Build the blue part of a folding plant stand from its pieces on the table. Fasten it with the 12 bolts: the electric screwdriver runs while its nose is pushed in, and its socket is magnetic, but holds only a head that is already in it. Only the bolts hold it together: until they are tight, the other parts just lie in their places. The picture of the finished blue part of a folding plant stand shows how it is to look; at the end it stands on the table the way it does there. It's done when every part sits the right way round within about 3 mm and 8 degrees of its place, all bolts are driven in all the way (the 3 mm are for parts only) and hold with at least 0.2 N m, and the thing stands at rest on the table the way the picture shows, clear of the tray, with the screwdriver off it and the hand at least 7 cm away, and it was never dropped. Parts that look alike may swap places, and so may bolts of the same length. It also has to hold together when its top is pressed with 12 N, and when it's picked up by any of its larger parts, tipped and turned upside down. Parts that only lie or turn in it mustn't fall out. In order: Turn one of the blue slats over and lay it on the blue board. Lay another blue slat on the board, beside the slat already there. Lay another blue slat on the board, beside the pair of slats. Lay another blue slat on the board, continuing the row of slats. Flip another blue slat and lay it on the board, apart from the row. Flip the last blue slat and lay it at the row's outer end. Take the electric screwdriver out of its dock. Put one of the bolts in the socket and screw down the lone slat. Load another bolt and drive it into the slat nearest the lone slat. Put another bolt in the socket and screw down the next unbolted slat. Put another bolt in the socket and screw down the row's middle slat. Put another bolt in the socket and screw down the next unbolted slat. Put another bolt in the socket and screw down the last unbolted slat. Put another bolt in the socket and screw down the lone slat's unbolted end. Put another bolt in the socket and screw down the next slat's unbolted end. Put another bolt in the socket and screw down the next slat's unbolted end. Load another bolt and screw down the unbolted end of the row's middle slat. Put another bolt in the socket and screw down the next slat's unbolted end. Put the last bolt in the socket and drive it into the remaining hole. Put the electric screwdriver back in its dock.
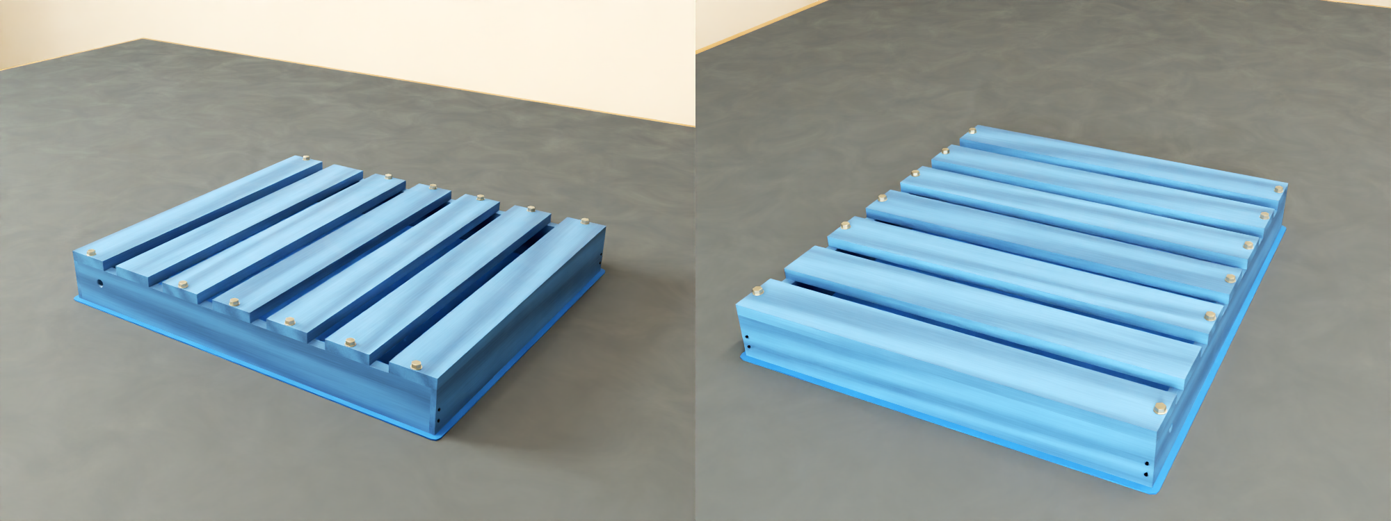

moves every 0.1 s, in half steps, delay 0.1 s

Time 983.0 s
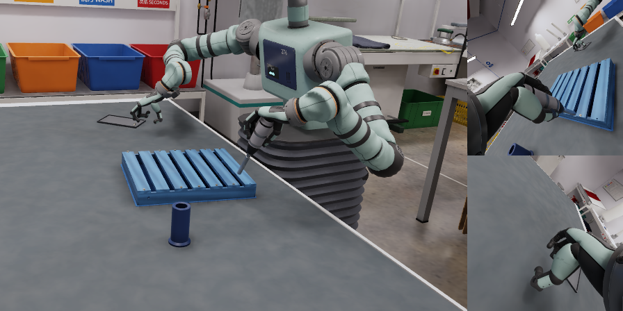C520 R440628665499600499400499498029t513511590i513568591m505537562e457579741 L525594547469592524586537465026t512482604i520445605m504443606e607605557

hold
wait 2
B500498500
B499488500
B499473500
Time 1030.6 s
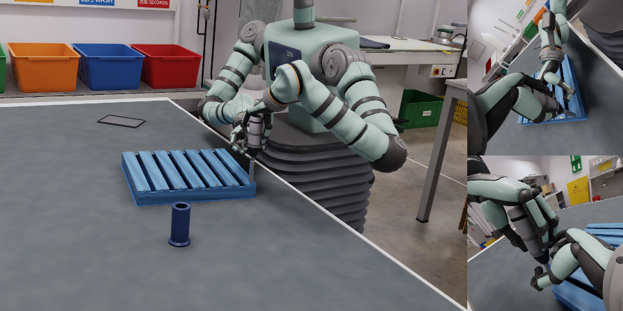C520 R525609559555540427420500440028t512511591i513568591m505537562e493613671 L525599561499600501573501432024t513481604i521447605m506442605e602594539

R502498500
hold
hold
Rt501505500i500496501 L502496502
Ri500495501
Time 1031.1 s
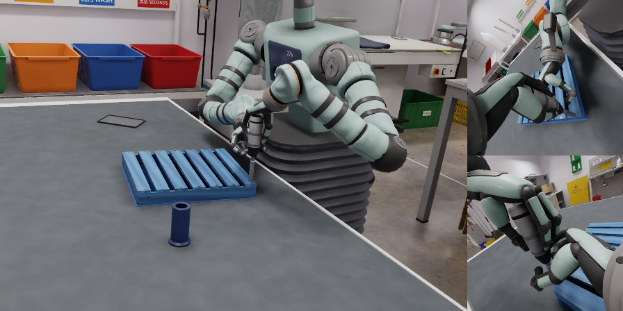C520 R525609559555540427420500440025t513513591i513566592m505537562e493612671 L525600561499600501573501432024t513481604i521447605m506442605e602594539

hold
Rt501503500i501495500
Ri501495500
Ri501494500
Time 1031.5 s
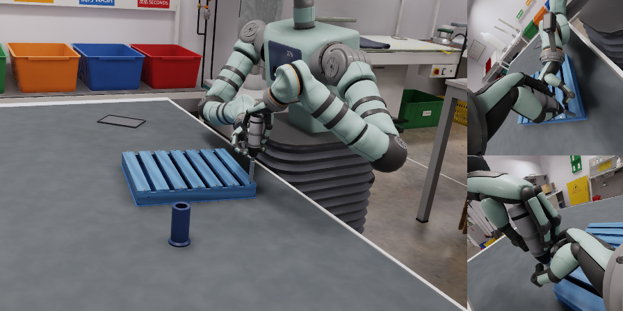C520 R525609559555540427420500440019t514517591i514560592m505537562e493612671 L525600561499600501573501432024t513481604i521447605m506442605e602594539

Rt500502500i500494500
Rt500503500i500499500
Rt500504500
R502498502t500504500 Li498506498
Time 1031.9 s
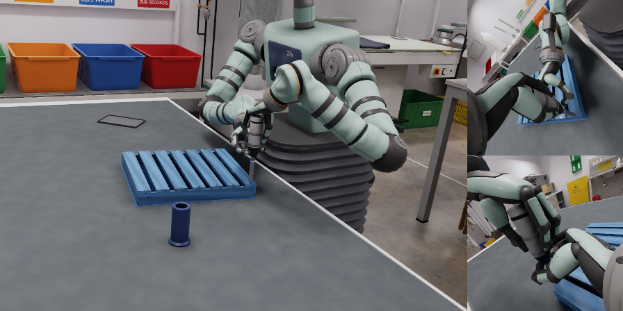C520 R525609559555540427420500440015t514520591i514558592m505537562e493612671 L525600561499600501573501432024t514481604i521447605m506442605e602594539

Rt501504500i500500499 L500496504
Rt500502499i501495498
Rt501507497i502489496m500500498
Rt501512494i503485493m500500497
Rt501513495
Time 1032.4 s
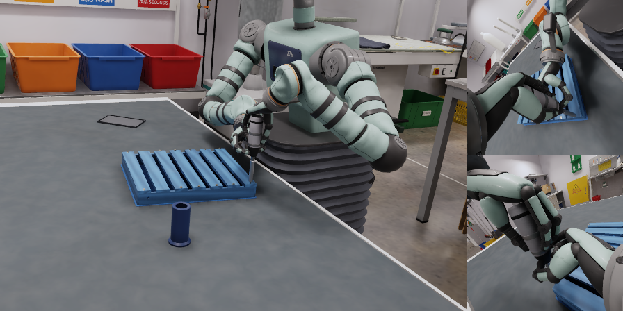C520 R525609559555540427420500440011t514522590i515556591m505537560e493612671 L525600561499600501573501432024t514481604i520447605m506442605e602594539

Rt501514495i502486494m501500497
Lt500478493
Rt502513495m500500497
Ri503486493
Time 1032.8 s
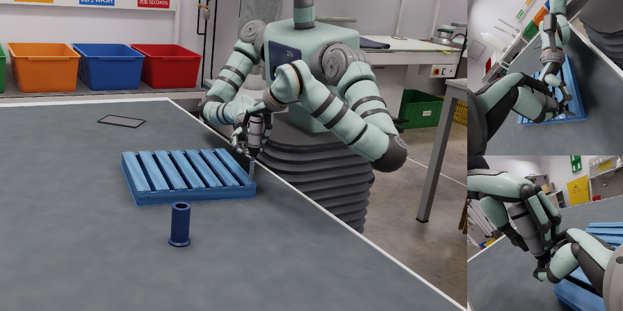C520 R525609559555540427420500440010t514523590i514556592m505537557e493612671 L525600561499600501573501432024t513481604i520447605m506442605e602594539

Rt502513494m500500497
hold
Rm500500498
Rm500501498 Lt500484496i499504499m499511496
Lt500495499i500501500m500503499
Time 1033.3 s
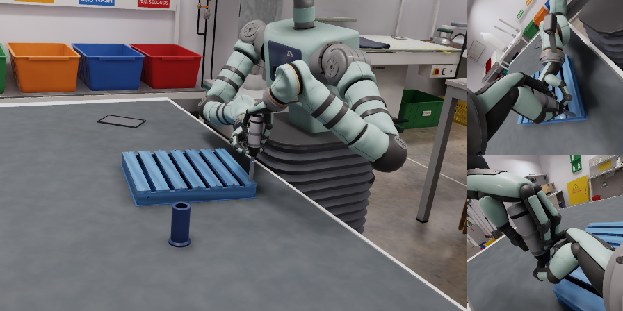C520 R525609559555540426420500440010t514523590i516556592m505537554e493612671 L525599561499600501573501432024t513481604i520447605m506442605e602594539

Lt500501500i500499500m500499500
Lt500501500i500499500m500499500
Lt500501500i500498500m500498500
L502498502t500502500i500497500m500498500
Lt500504500i500492500m500495500
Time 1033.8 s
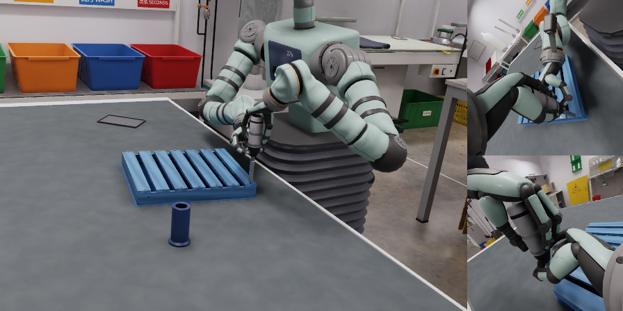C520 R525609559555540427420500440011t514523590i516556592m505538553e493612671 L525600561499600501573501432029t514484604i520445605m506440605e602594539

Lt499504500i500492500
Lt499501500m500498500
Lt499499500
hold
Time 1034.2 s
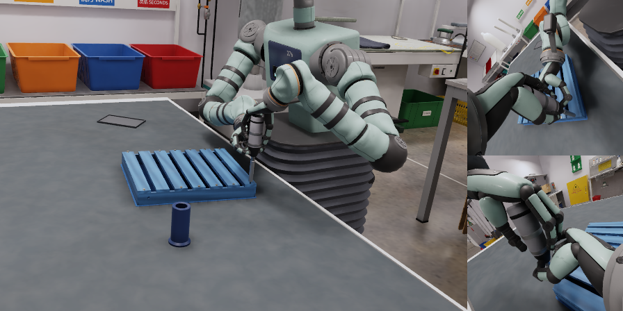C520 R525609559555540427420500440011t514523590i516556592m505538553e493612671 L525600561499600501573501432037t513486604i520437605m506436606e602594539

L500496504
Rt502513494 L500494502t500499500
L496494500498500498500
L494496498496500496500
L496500498
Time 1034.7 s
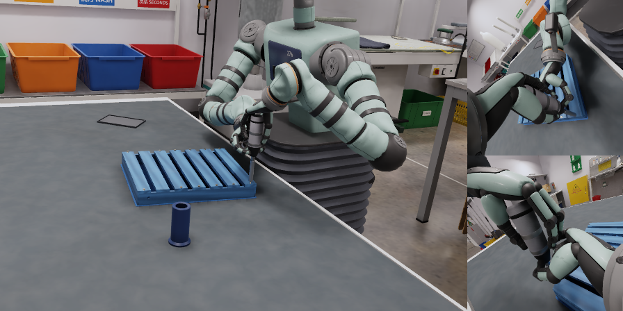C520 R525609559555540427420500440011t514523590i516556592m505538553e493612671 L524599561500600499573499432037t513486604i520437605m506436606e601593538

L498502502
R502498504 L500504502
R502498504 L502506502
R502500504 L502506502t500499500
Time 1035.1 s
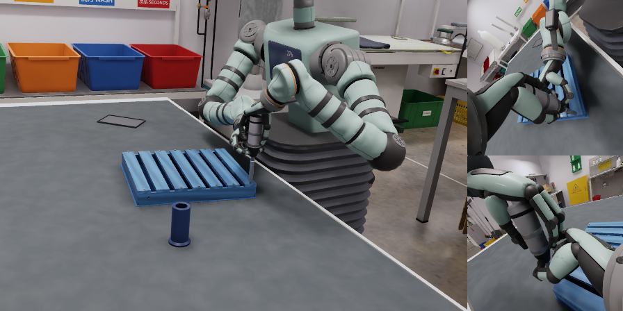C520 R525610559555540427420500440011t514523590i516556592m505538553e493612671 L524600561500600499573499432037t513485604i520437605m506436606e601593539

R502502504 L500508502
R502502502 L500508502
R502502502 L502506502
L502506500
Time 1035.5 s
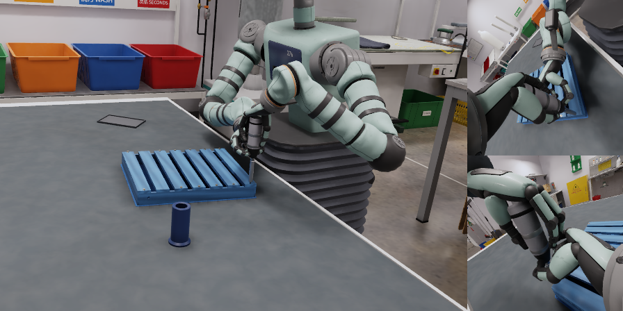C520 R525611559555540426420500440011t515524590i516556592m505538553e494613671 L524601561500600499573499432036t513485604i520437605m506436606e601594539

hold
L500504500500500498500i499504500m500504500
Lt500500501i499505500m500506500
Rt502512495 L502504502t500500501i500505500
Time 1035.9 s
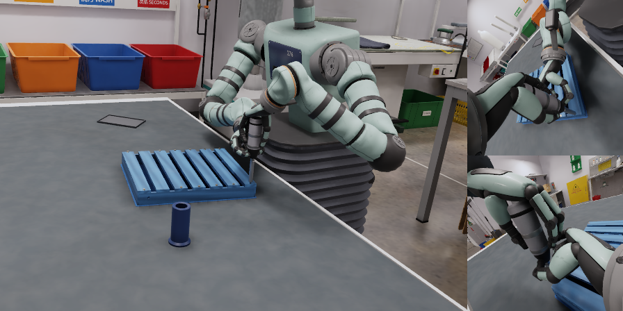C520 R525611559555540426420500440011t515524590i516556592m505538553e494613671 L524601561500600499573499432033t513485605i520440605m506440606e601594539

L502504502t500501500i500505500m500506500
Lt500500499i500505500m500501500
Li500505500
Lt500493499i500502499m500504498
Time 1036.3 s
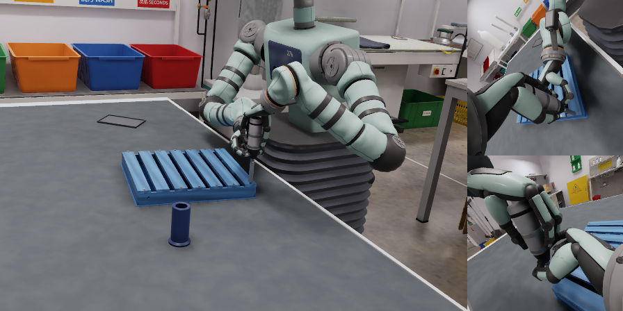C520 R525611559555540427420500440011t515524590i516556592m505538553e494613671 L524601561500600499573499432031t513486604i520444606m506442606e601594539

R502498502 Lt501483497i499506498m499509497
Lt502475494i498511496m499513495
Lt502474493i498512496m499514495
L502506500i498513496
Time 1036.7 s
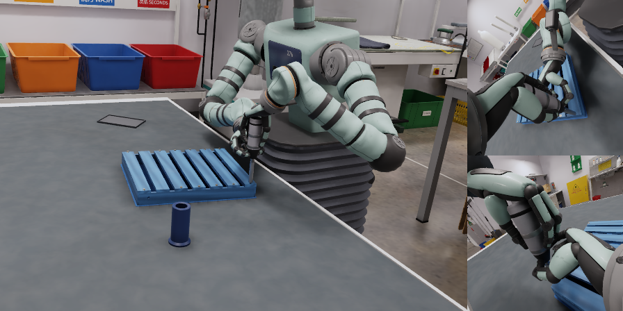C520 R525611559555540427420500440011t515524590i516556592m505538553e494613671 L524601561500600499573499432026t513483604i520445605m505443605e601594539

R502498502
L500504502m500514494
R502498502 L500504502
hold
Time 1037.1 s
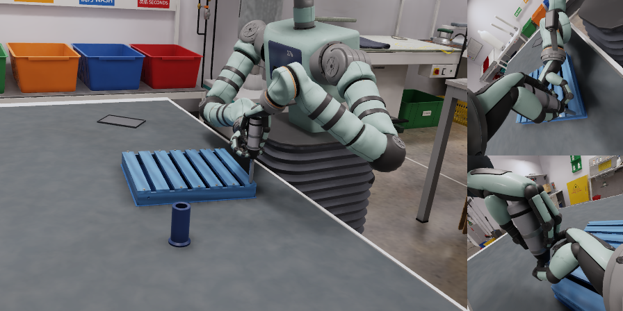C520 R525611559555540427420500440011t515524590i516556592m505538553e494613671 L524602561500600499573499432026t513483604i520445605m506443605e601594539

L502506500
hold
R502498502
hold
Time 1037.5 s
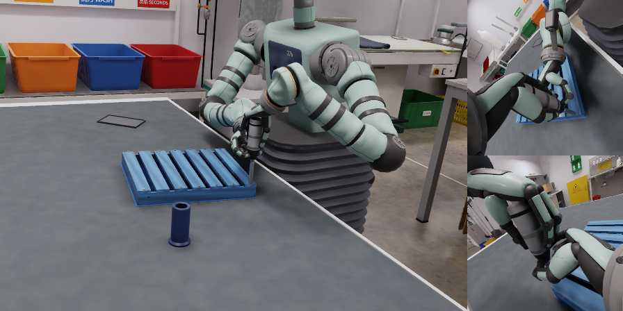C520 R525612559555540427420500440011t515524590i516556592m505538553e494613671 L524602561500600499573499432026t513483604i520445605m506443605e601594539

R502498502 L500506502
hold
hold
hold
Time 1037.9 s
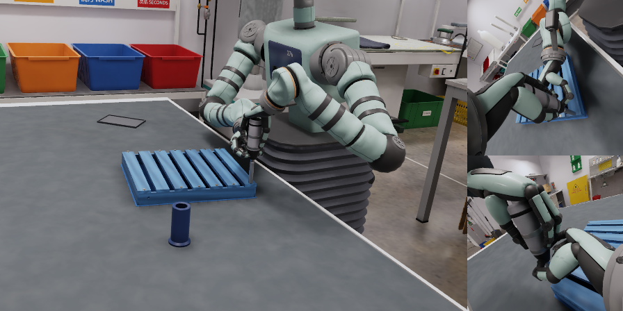C520 R525612559555540427420500440011t515524590i516556592m505538553e494613671 L524602561500600499573499432026t513483604i520445605m506443605e601595539

R502498502
L502504500
hold
R502498502 L502506500t501475492
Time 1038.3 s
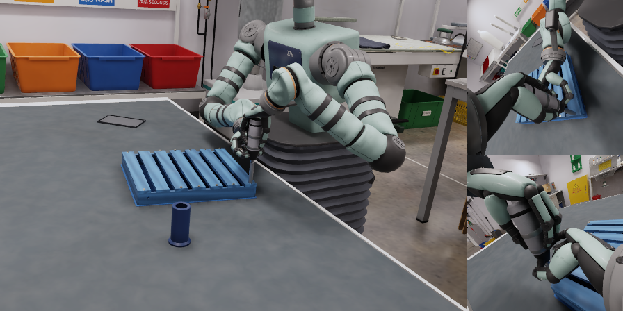C520 R525612559555540427420500440011t515524590i516556592m505538553e494613671 L524602561500600499573499432026t513483604i520445605m506443605e601595539

hold
R502498502
R502498502
hold
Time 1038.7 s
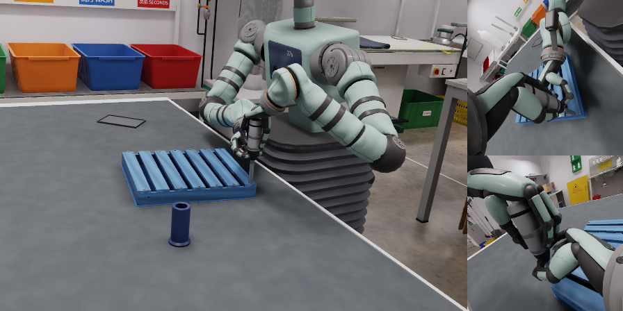C520 R525612559555540427420500440011t515524590i516556592m505538553e494613671 L524602561500600499573499432026t513482604i520445605m506443605e601595540

R502498502
L500506500
R502498502
Ri501485492 L502504502m499513495
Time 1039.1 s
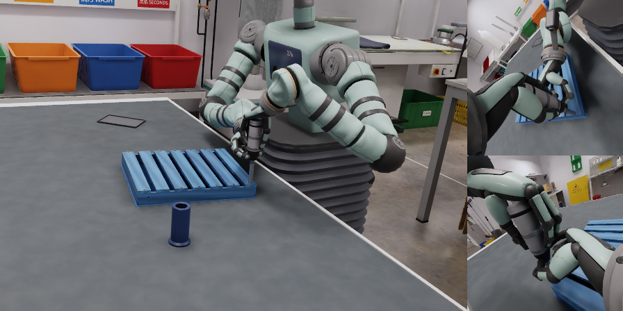C520 R525612559555540427420500440010t515524589i516556592m505538553e494613671 L524602561500600499574499432026t516482604i520445605m505444605e601595540

Lt497475493
hold
Ri503486493
hold
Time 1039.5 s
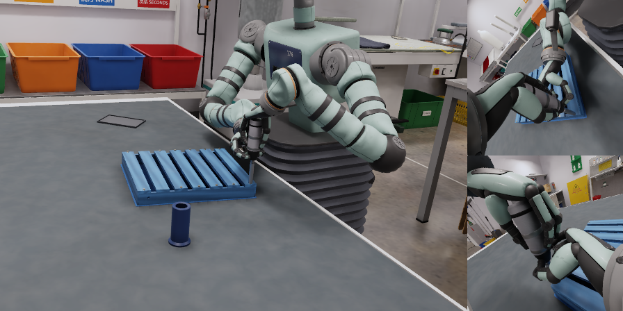C520 R525612559555540427420500440010t515524590i515556591m505538553e494613671 L524602561501600500573499432026t513482604i520445605m505443605e601595540

hold
Lt500475492
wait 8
Lt499475493
hold
hold
hold
Lt499475492
hold
hold
hold
Rt502512496
hold
hold
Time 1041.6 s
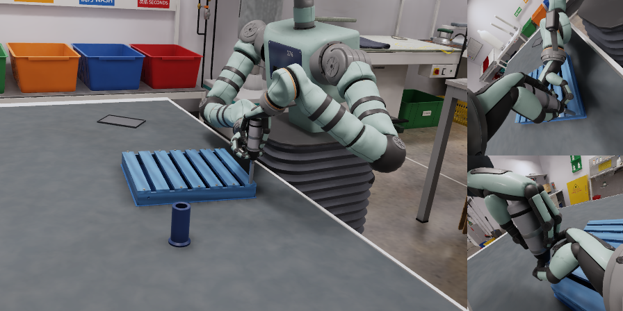C520 R525612559555540427420500440010t515524590i515556592m505538553e494613671 L524602561501600500573499432026t513482604i520445605m505443605e601595540

hold
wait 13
Ri502485492
hold
hold
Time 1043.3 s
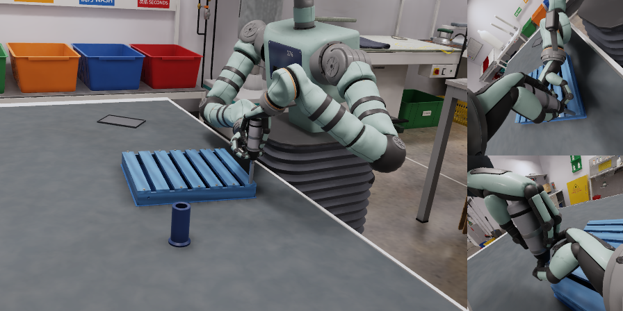C520 R525612559555540427420500440010t515524590i515556591m505538553e494613671 L524602561501600500573499432026t512482604i520445605m505443605e601595540

Ri503486493
R502496502t502510496i502488494 L500502500
Rt501504499i501494498 L500500500
R502494502t500499500i499500500 L500498500
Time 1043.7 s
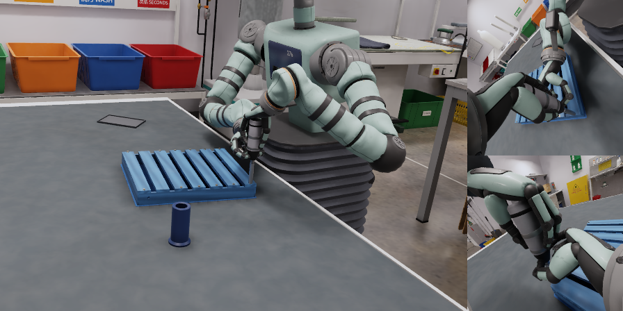C520 R525612559555540427420500440011t515523590i514556591m505538553e494613671 L524602561501600500573499432026t512482604i520445605m505443606e601595539

R498492506i500501500 L500496500
R494490512t500498500i500501500 L500496500
R484486524t500497500i500501500 L502498498500500502500
R472480536t499495500i499503499e466494528 L504500496502500504500
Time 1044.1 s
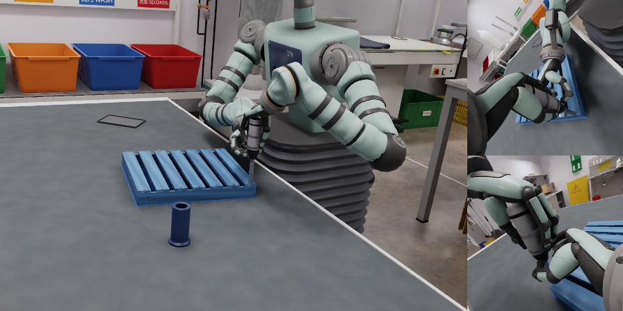C520 R523610561555540427420500440014t515521590i514558592m505538553e492613674 L524601560500600500573500432026t512482604i520445605m505443606e601594539

R460476548504498504500t499491501i499509500m500499504 L508502492508500506500
R450472558508496508500t497492501i499509500m500498506 L512504486514500510500e516534526
R444474566512496512500m500499507 L516504480518500514500
R437476572516496516500m500500505e428456551 L520506478520500518500
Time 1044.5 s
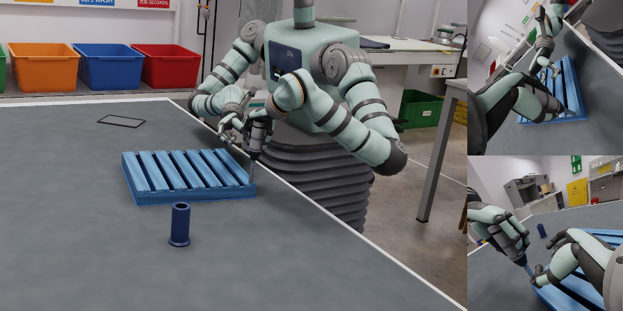C520 R513605574553547430421499439026t512512591i513567592m505536558e480609683 L526602558493599511573513433026t512482604i520445605m505443606e605600544

R435476574518494518500t500499500m500501504 L520508476520500518500
R435476574518494518500 L520508476520500516500
R433476572518494518500e434430560 L516506480518500514500
R433476572520494518500 L512502486514500512500
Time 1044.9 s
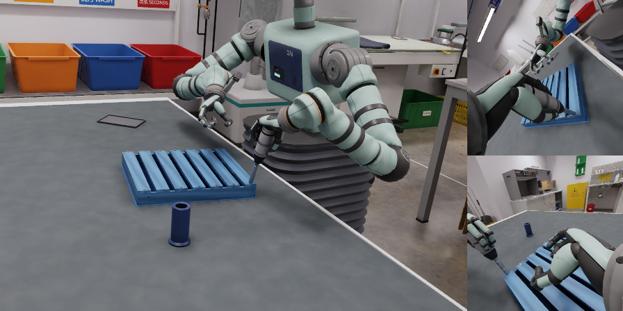C520 R498601590548563439424496436028t512512591i513568592m505537562e465596696 L530603553480594526570533436026t512482604i520445605m505443606e609605550

R435476574520494518500 L508496490508500506500
R435476574520494518500 L504488494502500502500
R435476574520494518500 L504476494
R433478574520494518500 L506466494
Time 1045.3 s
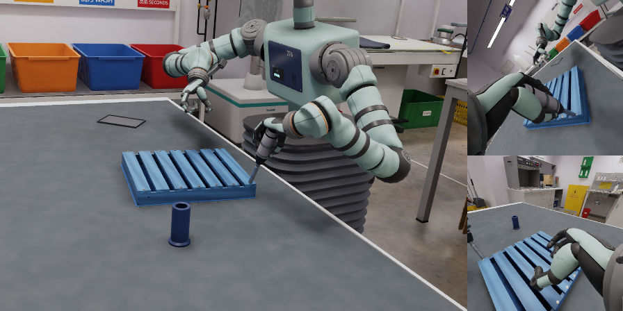C520 R483597606541577451427495432028t512511591i513568592m505537562e456580711 L531601551478593530569537438026t510482604i520446605m505443606e610605550

R433478574520494518500 L498462494498494498500e492484482
R435476574518494518500 L486460494498488496500
R435476574518494518500 L470466498496482492500
R433476572520494518500 L458474502492476488500t502475492
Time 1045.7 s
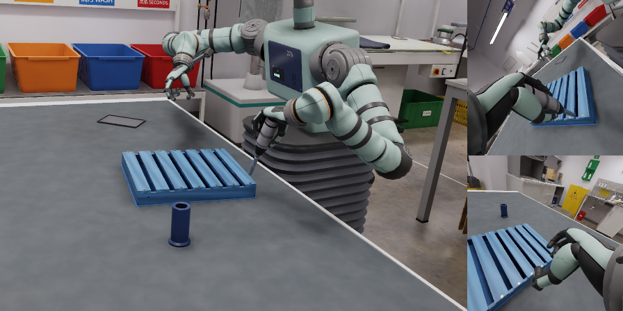C520 R469593623531588464431495428028t512511591i513568592m505537562e454566727 L527594549479594527575533443026t510483604i520446605m505443606e608600545

R433478572520494518500 L450478506490470488500
R433478572520494518500 L444478508492468488500t503475492m500514494e460484476
R433476574520494518500 L442478508492468488500
R435478574518496518500 L442480508490468488500
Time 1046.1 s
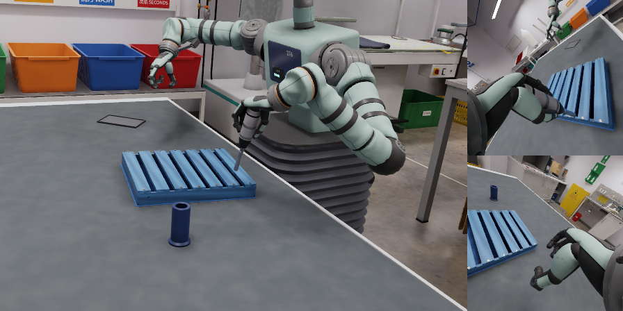C520 R453589639519596479435496424028t512511591i513568592m505537562e458554739 L515590550484597516589521461026t510483604i520446605m505443606e600595539

R437478574518496518500 L442480508490468488500
R437478574518494518500 L440478508490468488500e444458472
R442480568518494518500 L440478508492468488500t503475492
R450484560516496516500 L442478508492468488500
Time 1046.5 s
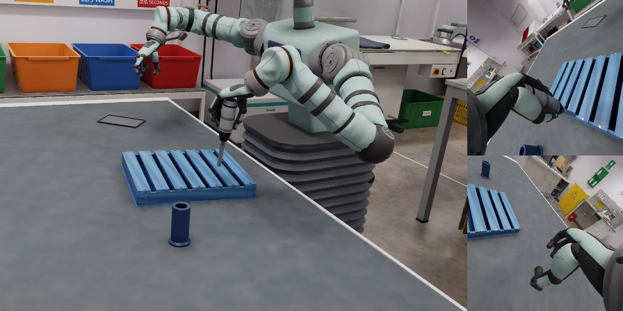C520 R439585655506600492438498421028t512511591i513568592m505537562e464547749 L502586551492599507598509482026t511483604i520446605m505443606e588585533

R464486544512498510500 L446480508492470488500
R478490528508500506500 L454482506492474490500t504475492
R490494514504500504500 L466486504494480494500
L480488504496488498500
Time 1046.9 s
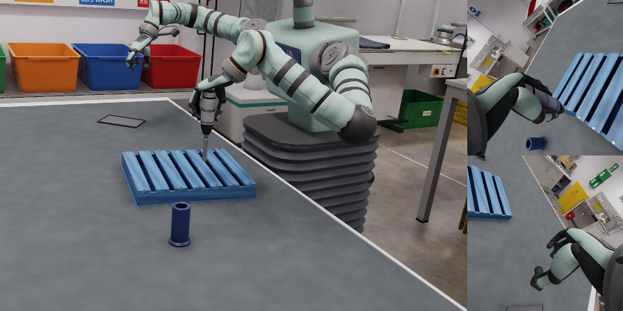C520 R432583662501600499439499421028t512511591i513568592m505537562e466545751 L490584551500600500600500503026t512482604i520446605m505443606e576575529

L492492502498494500500i498512495
L500494502
hold
Lt502475493
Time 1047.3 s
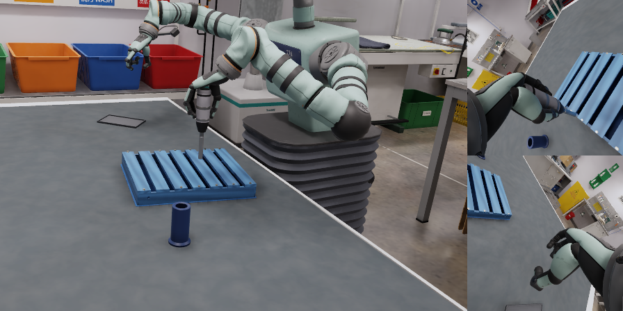C520 R432583662501600499439499421028t512511591i513568592m505537562e466545751 L490583551500600500600500504026t512483604i519446605m505443606e575574529

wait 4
L502496498
L500496490
L500496476e496510502
L498496456500498500500
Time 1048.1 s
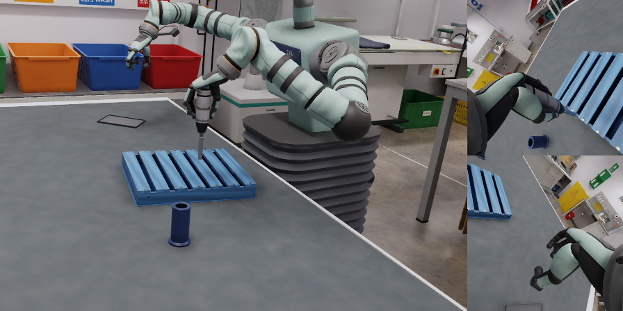C520 R432583662501600499439499421028t512511591i513568592m505537562e466545751 L489583550500600500600500504026t512483604i519446605m505443606e575575529

L494496438500496500500
L493496422498496500500
L491496412498496500500
L491494406498496500500e480506504
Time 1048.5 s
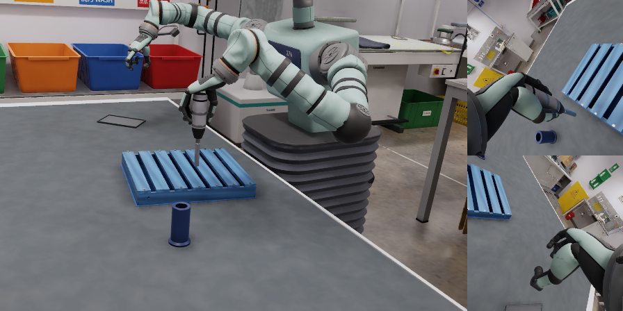C520 R432583662501600499439499421028t512511591i513568592m505537562e466545751 L488584534501600500600499506026t512483604i519446605m505443606e575575529

L491494404498496500500
L491496404498494500500
L491494406
R502496502 L493494416498496502500
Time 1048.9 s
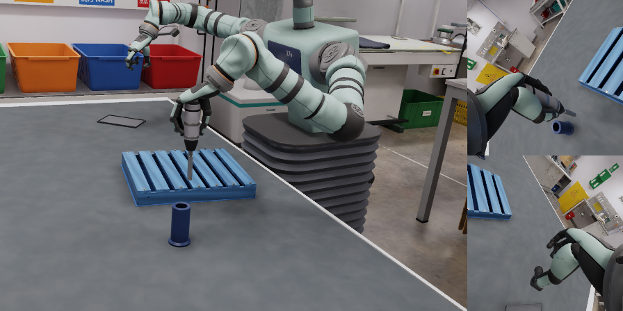C520 R432583662501600499439499421028t512511591i513568592m505537562e466545751 L485584512501600501600499510026t512482604i519446605m505443606e569574530

L494496432498496502500
L494494452i499512496
L496494470496498500500
L500494486
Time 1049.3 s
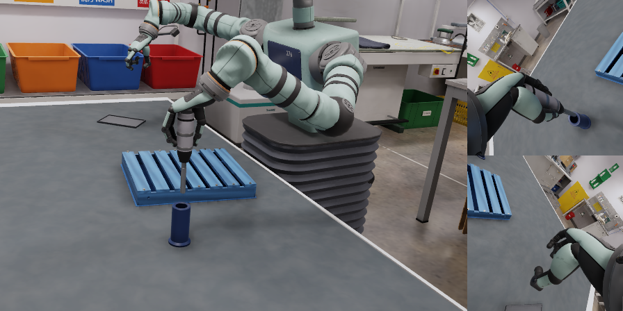C520 R432583662501600499439499421028t512511591i513568592m505537562e466545751 L483584498501600501599499511025t512482604i520446605m505443606e564571530

L502494498498498500500t503475492
hold
hold
hold
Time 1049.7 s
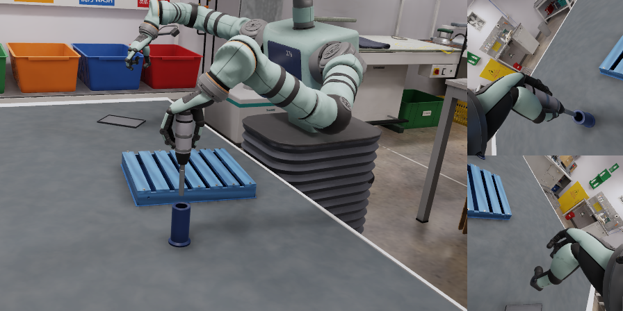C520 R432583662501600499439499421028t512511591i513568592m505537562e466545751 L483584497501600500599499512025t513482604i520446605m505443606e564571530

hold
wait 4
L504498502
L504502502500500502500
L504508502
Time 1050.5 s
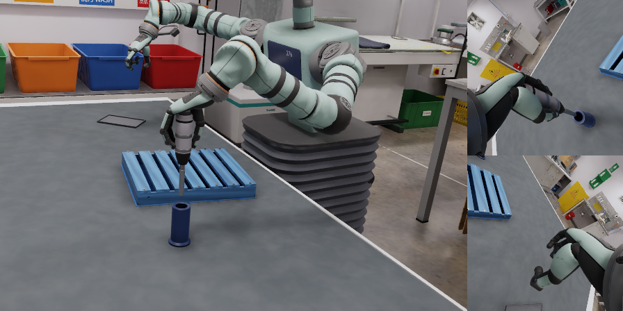C520 R432583662501600499439499421028t512511591i513568592m505537562e466545751 L483584497501600500599499512025t513482604i521446605m505443606e564572530

L506512502500500502500
L506516502500500502500
L506518502500500502500
L504518504
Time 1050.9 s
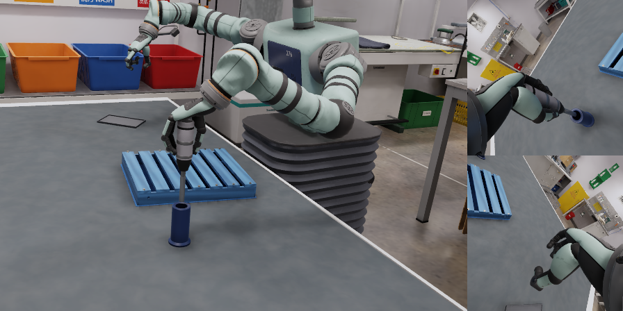C520 R432583662501600499439499421028t512511591i513568592m505537562e466545751 L484588497499600500599501512025t513482604i521446605m505443606e566575531

L502520502i497512496
L502524502
L504532502
L502536502
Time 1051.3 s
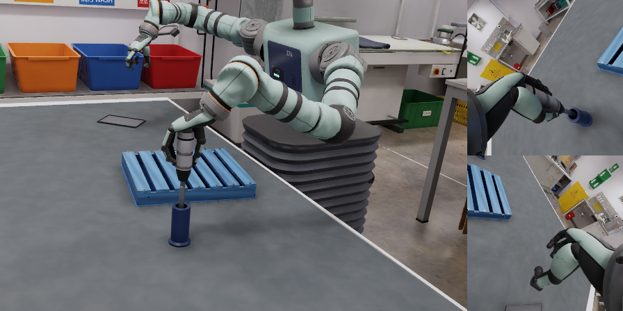C520 R432583662501600499439499421028t512511591i513568592m505537562e466545751 L484595497499600500599501512025t513482604i519446605m505443606e568579532

L502540502
L502538502
L504534502
L504526504e496522510
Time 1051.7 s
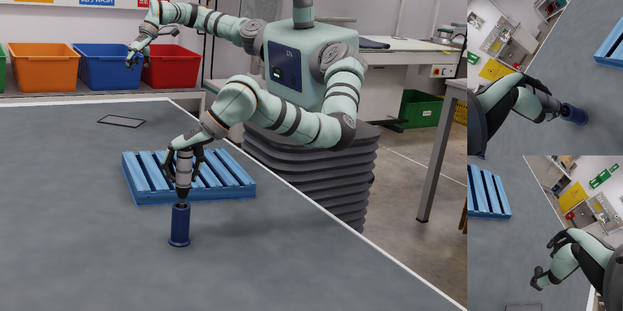C520 R432583662501600499439499421028t512511591i513568592m505537562e466545751 L484605497499600500599501512025t513482604i519445605m505443606e569583533

L502518504t502475492
L500508502
L502504502
hold
